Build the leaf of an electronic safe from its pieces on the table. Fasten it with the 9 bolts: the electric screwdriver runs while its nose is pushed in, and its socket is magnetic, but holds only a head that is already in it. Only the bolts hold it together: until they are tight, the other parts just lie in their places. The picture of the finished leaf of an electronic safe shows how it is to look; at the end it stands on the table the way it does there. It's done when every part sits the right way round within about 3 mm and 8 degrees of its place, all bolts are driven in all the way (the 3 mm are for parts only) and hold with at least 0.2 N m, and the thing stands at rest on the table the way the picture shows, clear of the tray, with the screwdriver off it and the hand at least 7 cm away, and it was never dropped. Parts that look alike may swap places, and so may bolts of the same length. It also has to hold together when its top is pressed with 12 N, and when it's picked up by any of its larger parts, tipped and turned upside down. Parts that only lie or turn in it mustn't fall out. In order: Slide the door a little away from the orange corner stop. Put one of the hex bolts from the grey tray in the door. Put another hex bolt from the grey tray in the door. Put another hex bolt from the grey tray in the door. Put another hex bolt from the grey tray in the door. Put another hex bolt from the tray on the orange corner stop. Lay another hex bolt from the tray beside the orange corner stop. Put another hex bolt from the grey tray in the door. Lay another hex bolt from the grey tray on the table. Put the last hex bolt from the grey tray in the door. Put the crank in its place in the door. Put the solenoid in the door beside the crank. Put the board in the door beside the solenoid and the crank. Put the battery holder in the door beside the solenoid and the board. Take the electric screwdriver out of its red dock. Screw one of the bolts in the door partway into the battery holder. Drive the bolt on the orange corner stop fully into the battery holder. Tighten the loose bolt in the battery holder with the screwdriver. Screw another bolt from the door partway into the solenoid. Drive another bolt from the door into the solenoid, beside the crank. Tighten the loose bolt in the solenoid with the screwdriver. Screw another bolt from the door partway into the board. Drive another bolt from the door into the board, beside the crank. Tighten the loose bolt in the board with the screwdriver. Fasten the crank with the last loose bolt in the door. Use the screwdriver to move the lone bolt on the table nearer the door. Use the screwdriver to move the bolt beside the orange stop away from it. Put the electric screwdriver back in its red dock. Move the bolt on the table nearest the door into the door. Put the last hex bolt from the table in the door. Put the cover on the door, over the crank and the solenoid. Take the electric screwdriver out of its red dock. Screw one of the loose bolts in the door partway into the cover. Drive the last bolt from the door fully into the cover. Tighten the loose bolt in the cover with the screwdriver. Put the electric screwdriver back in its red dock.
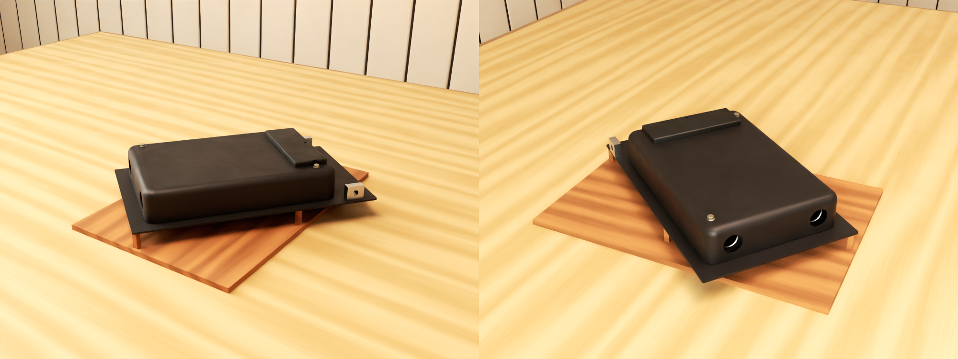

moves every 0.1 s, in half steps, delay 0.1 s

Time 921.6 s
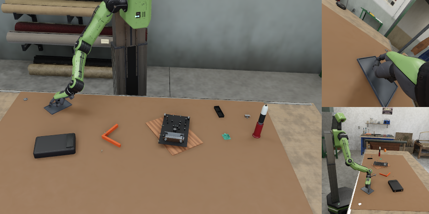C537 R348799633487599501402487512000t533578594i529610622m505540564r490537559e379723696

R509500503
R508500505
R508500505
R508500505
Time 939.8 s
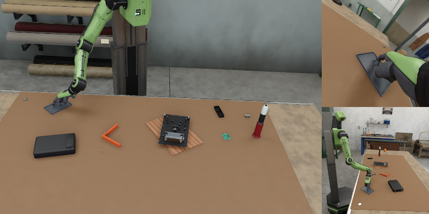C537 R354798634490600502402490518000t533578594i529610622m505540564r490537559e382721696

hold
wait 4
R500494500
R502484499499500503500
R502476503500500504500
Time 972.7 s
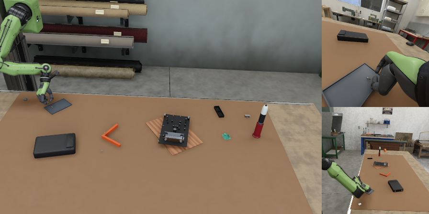C537 R333793633532593481466493406003t518534607i518560608m506543574r490540566e257735651

R513520494504502498500
R507518497503506499500
R504514500503504499500
R502512501503502499500
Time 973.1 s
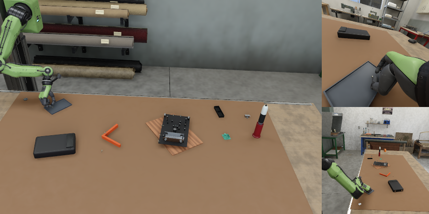C537 R336797632532593484464496407003t518534607i518560608m506543574r490540566e259739654

R500512500503498499500
R500510500502496501500
hold
R499502502
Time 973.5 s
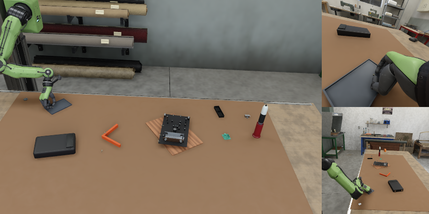C537 R336800632532594485465497407003t518534607i518560608m506543574r490540566e259740655

hold
Rt500499500
hold
Rt499500500i500499500
Rt499504500i500495500
Rt499504501
Ri501495500
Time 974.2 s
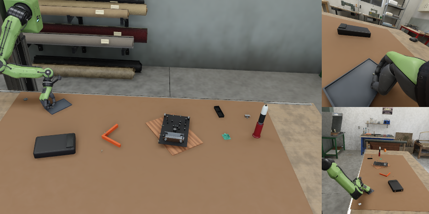C537 R336800632531594486465497406000t518537606i518558608m506543574r490540566e259740655

Ri501495500
R501502498t500501500i501495500
Rt500498500i500499500
Rt500501499i500497498m500500499r500500499
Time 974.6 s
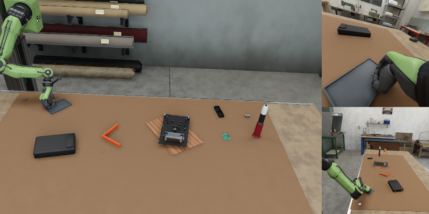C537 R336800632531594486465498406000t518539606i519552608m506543574r490540566e259740655

Rt501504498i501495497m500500497r500500497
Rt500505498i501494497
Rm500500497r500500497
Rm500500497r500500497
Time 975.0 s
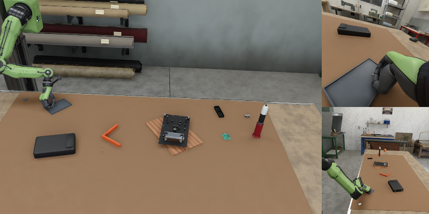C537 R336800632531594486465498406000t518539606i519551608m507543571r490540563e259741655

Rm500500497
Rm500500497r500500497
Rm500500497
R500498500m500500497r500501497
R499494502m500500497
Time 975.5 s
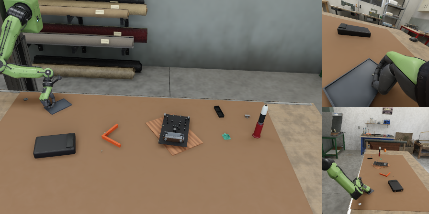C537 R336800632531594486465498406000t518539606i519551608m507544567r490541559e259741655

R498488499497500501500t501506497m500500497r500501498
R498484499m500501498r500501498
R498480499496500500500
R500476500496500500500m500501499r500501499
